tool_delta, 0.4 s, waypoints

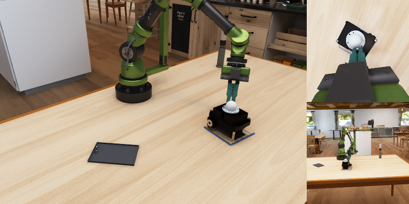R 280 444 825, -11 92 -37, -96 -1 27, 6. Camera 553, 0 48 88, 100 0 0

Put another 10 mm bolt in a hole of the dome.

R500500501500500500506
